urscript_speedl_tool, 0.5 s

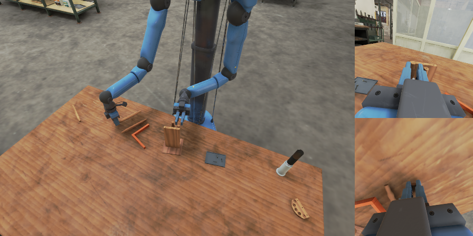R -410 932 764, 0 100 -1, -60 1 80, 13. L 4 767 630, -17 1 -98, -98 2 17, 19. Base. Camera 1724, -1 76 65, 100 1 0

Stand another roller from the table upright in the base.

speedl(in_tool([-0.002, -0.001, -0.024, 0.00, 0.00, 0.00]), a=5) # right
rq_move(255) # right
speedl(in_tool([0.000, 0.000, 0.000, 0.00, 0.00, 0.00]), a=5) # left
rq_move(204) # left
set_base([0.000, 0.000, 0.000])
